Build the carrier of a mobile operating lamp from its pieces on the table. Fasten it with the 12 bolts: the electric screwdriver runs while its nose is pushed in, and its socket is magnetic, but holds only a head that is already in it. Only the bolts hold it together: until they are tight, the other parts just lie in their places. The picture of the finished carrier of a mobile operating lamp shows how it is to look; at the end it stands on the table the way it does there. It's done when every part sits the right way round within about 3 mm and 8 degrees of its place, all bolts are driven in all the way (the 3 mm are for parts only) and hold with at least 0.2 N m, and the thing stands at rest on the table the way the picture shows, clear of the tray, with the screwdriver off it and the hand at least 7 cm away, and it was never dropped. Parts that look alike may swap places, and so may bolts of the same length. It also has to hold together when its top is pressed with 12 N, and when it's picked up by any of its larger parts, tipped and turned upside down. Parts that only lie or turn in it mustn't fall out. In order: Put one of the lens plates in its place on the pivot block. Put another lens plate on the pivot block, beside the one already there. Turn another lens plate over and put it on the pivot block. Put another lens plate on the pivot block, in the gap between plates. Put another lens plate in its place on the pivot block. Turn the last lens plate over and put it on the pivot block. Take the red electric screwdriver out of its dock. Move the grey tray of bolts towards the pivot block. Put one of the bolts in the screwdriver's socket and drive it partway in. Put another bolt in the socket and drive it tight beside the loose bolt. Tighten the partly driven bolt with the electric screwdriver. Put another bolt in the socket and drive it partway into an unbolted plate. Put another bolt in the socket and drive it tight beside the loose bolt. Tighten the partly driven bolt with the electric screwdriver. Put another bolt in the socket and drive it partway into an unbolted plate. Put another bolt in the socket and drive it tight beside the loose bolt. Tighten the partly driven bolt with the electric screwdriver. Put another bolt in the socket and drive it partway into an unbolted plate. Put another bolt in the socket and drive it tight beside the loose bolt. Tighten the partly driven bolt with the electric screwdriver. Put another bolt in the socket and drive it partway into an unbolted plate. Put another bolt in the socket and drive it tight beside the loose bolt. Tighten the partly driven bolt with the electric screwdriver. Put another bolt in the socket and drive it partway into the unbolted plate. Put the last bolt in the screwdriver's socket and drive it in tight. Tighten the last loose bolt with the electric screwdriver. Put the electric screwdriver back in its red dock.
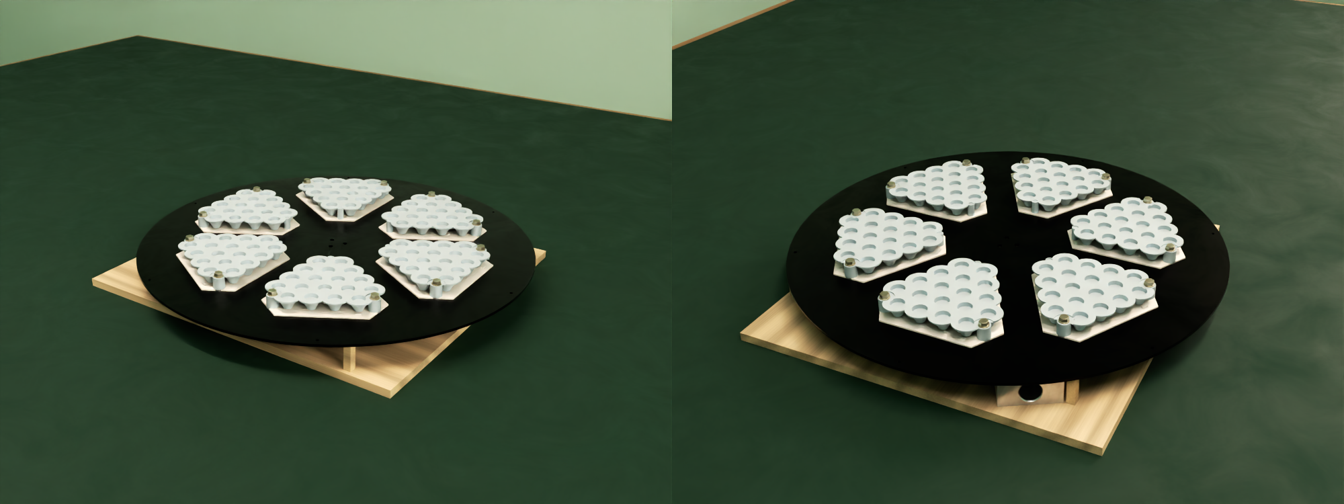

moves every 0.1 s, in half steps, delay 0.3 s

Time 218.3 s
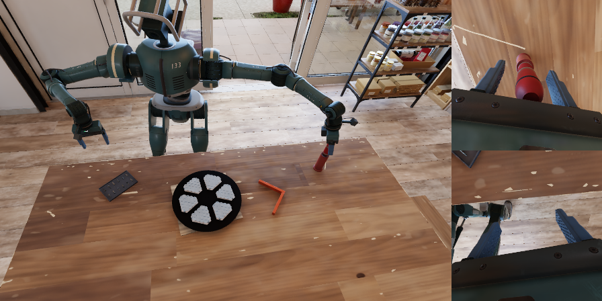C549 R353720444500600500404500472091e302668500 L629708438525597493475500403070e568652501

L500500500500500500460
L500500500500500500460
L500500500500500500466
hold
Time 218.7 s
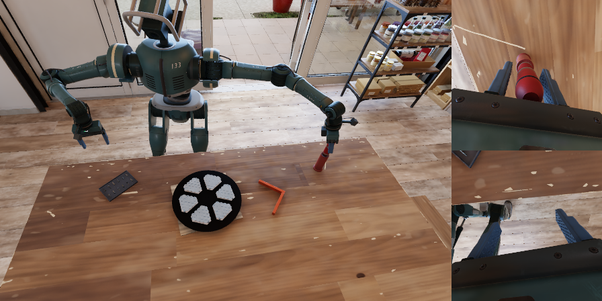C549 R353720444500600500404500472091e302668500 L629708438525597493475500403043e568652501

hold
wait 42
R504500497500504500500 L500498500
R508502490500508500500 L500494500
R518506478500518500518 L500482500
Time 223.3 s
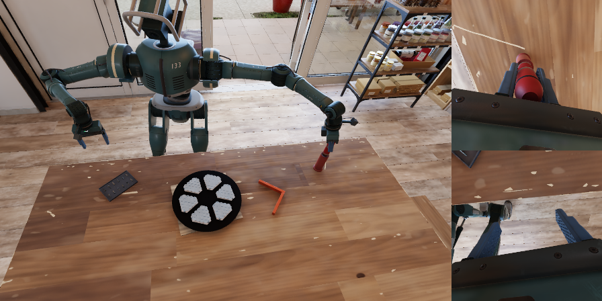C549 R353720444500600501404500472091e302668500 L629708438525597493475500403029e568652501

R525508464500528500500 L500470500
R535512452500538500500 L500454498
R545516440500548500500 L498438498
R553518430500556500500 L498426500
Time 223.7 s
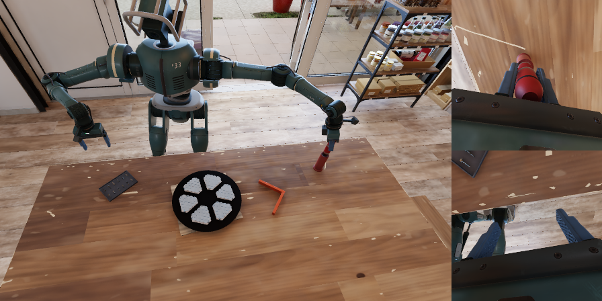C549 R355720441500600501402500482098e304671497 L629706438525597494475500403029e568652501

R555518423498560500500 L498416500
R557520423498560500500 L496416499
R557522429498556500500 L493424495500502500500
R553522440500550500500 L481438490500508500500
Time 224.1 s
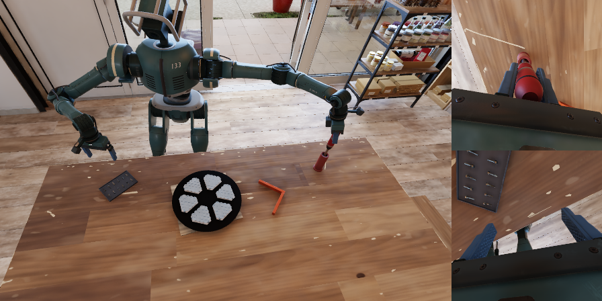C549 R365724427500600501402500520109e313681482 L629692438525597493475500403029e568650500

R542516448500544500500 L461452480502514502500
R531512461498534500500 L439466470502520502500
R521506473498522500500 L419482464502528502500
R511502485498512500500 L407494466503532504500
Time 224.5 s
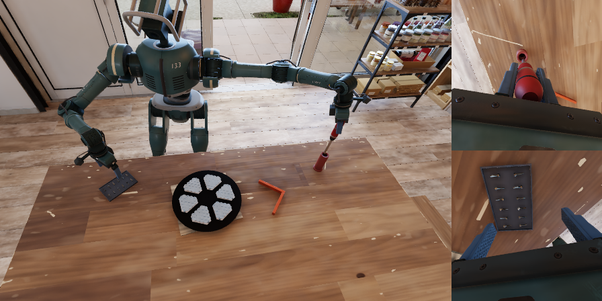C549 R377728412500600501418499557109e327688468 L626677437525597492471500404029e567646497

L404500469501532506500
L401498476501532504500
R500500500 L397496487501532504500
L394496492501534504500
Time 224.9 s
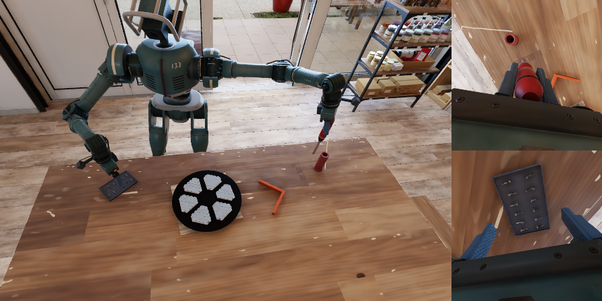C549 R381730407500600501428499569109e333689463 L608673430521597490452501413029e568647499

L392500490501534504500
L391502488501534504500
L394504490500534502500
L397502495500534502500
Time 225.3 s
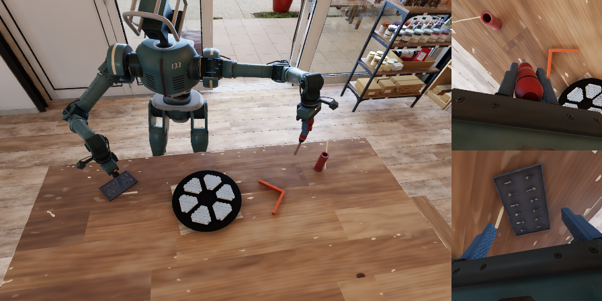C549 R381730407500600500428500569109e333689463 L585673427517598485431501427029e568649503

L402502500498534502500
L404500508498532502500
L405500516498530502500
L403500522498530502500
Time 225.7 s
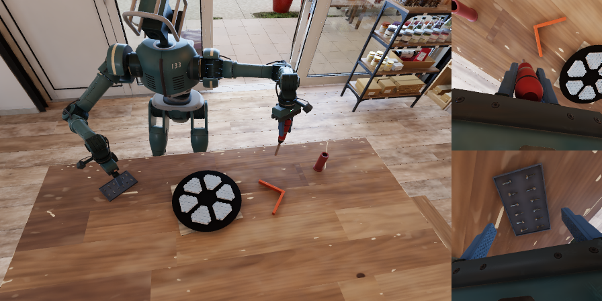C549 R381730407500600500427500569109e333689463 L563673425512598482415501447029e568650503

L399500527498532500500
L398500530498534500500e500488498
L398498530498534500500
R500502500 L406498528498532500500
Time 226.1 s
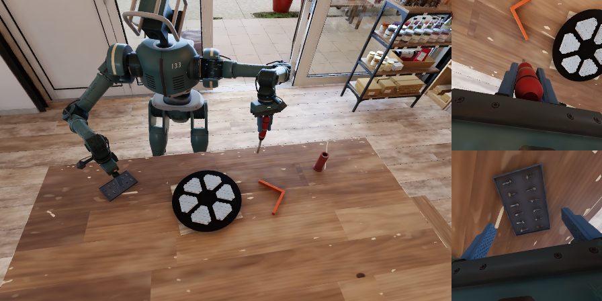C549 R381730407500600500427500569109e333689463 L542674429507597478405500468029e568650503

L417500523498528500500e495482487
L434500518498522500500
L453500512498514500500
L473502508500508502500
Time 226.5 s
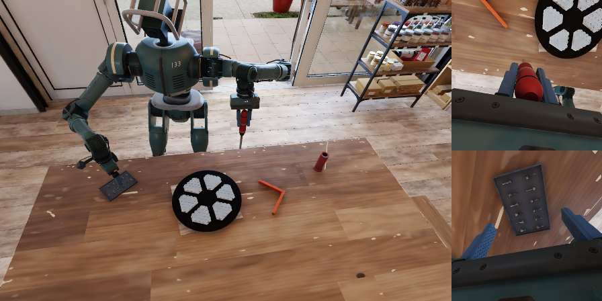C549 R381730407500600500427500569109e333688463 L521673436502597475400501492029e568647501

hold
L498500500
hold
hold
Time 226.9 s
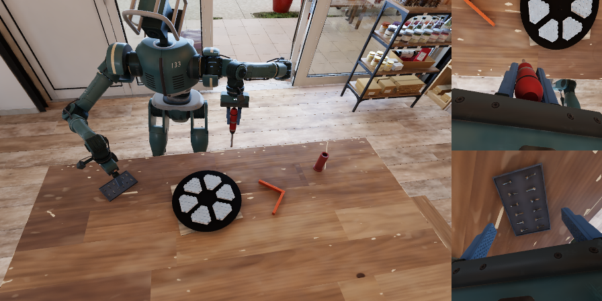C549 R381730407500600500427500569109e333689463 L512674438500597474400500502029e567644499

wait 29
R500506500
R500514500
R500524500
R498532500500498500500
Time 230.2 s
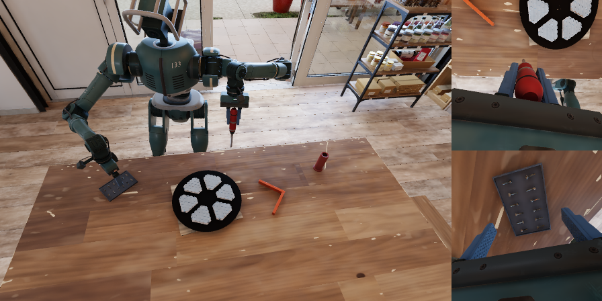C549 R381730407500600500427500569109e333689463 L512674438500597474400500502029e567644499

R498540500
R498544500
R500538500
R500532502500498500500
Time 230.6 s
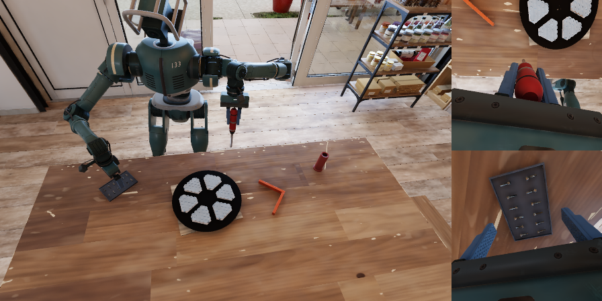C549 R381736407500600500427500568109e334690464 L512674438500597474400500502029e567644499

R500526502
R500522500
R500516500
R500510500
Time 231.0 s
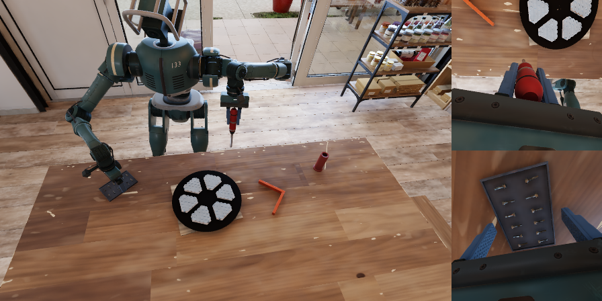C549 R381744407500600501426499567109e334693466 L512674438500597474400500502029e567644499

R502504500
hold
R500500500
R500500500500500500494
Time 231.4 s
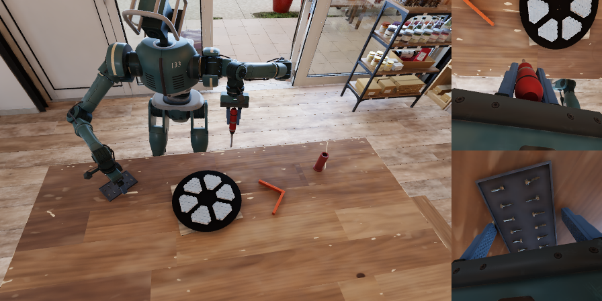C549 R381747407500600500426500568109e335694466 L512674438500597474400500502029e567644499

hold
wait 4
R500500500500500500494
hold
R498500500500500500494
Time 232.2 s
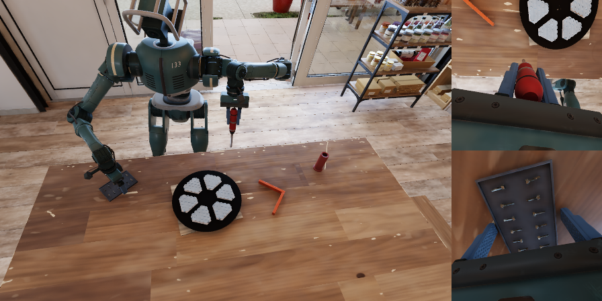C549 R381747407500600501426500568107e335694466 L512674438500597474400500502029e567644499

hold
hold
hold
R498500500500500500494
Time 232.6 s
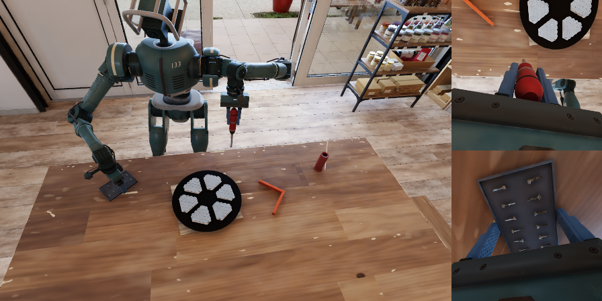C549 R381747407500600500426500568095e335694466 L512674438500597474400500502029e567644499

hold
hold
hold
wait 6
R498498500
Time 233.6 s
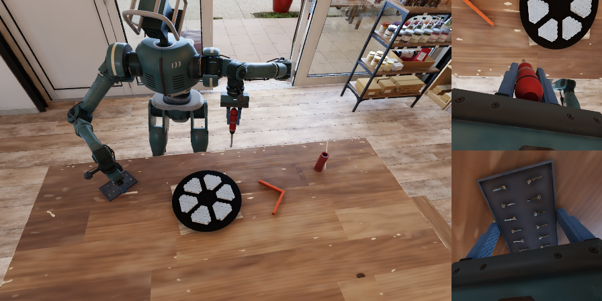C549 R381747407500600500426500568095e335694466 L512674438500597474400500502029e567644499

R498494500
R498486500
R500476500
R505460497
R505446497
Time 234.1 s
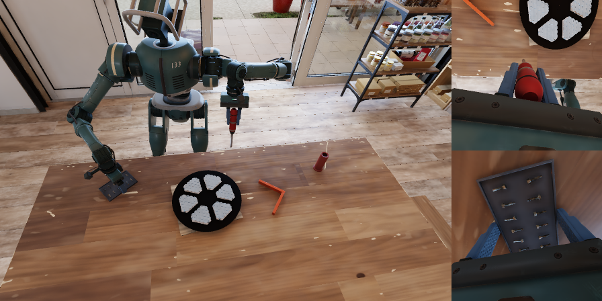C549 R381747407500600500426500568095e335694466 L512674438500597474400500502029e567644499

R510442500500504500500
R519450502500512500500
R540464508500522500500
R560476512500534500500 L500498502
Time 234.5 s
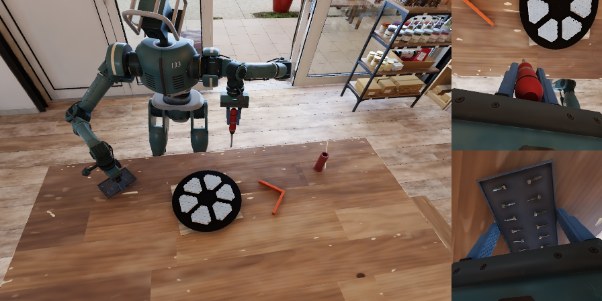C549 R381739406500600501427500568095e334692465 L512674438500597474400500502029e567644499

R581490514500544500500e544506476
R593498513500552500500e553506472
R586500511498548500500e549498471
R570498510500540498500e538496478
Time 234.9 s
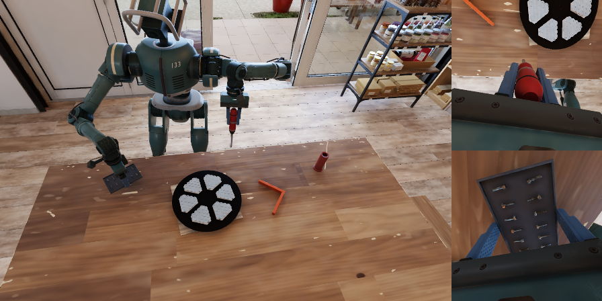C549 R389733408500600501439499579095e339692461 L512674438500597474400500502029e567644499

R549496510500528498500
R534496507500518500500
R517496505500510500500
hold
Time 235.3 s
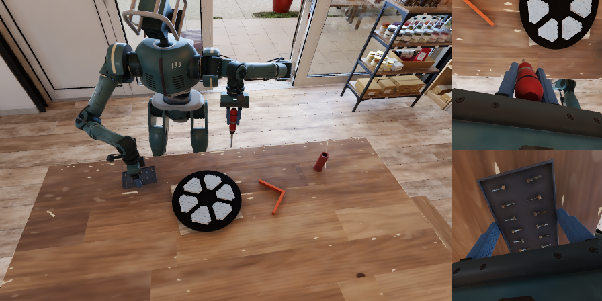C549 R407734410500600501470500596095e349692455 L512674438500597474400500502029e567644499

R500494500
hold
hold
R500496500
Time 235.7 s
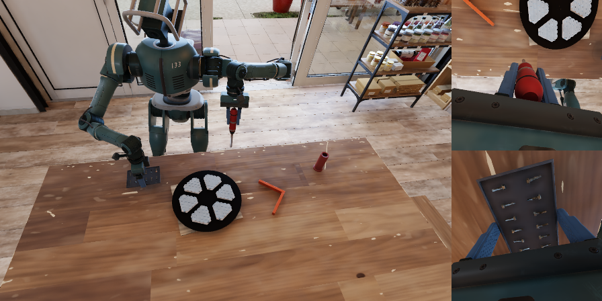C549 R412735411500600501479500598095e353693455 L512674438500597474400500502029e567644499

R500504500
R498514500
R500526500
R502532498
R502532500
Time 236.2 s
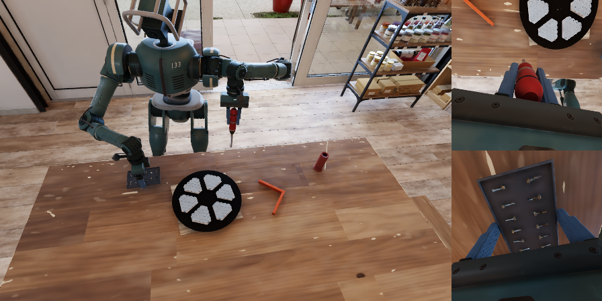C549 R412736411500600501479500598095e353694455 L512674438500597474400500502029e567644499

R500524502
R500514502
R500508500
R500504500
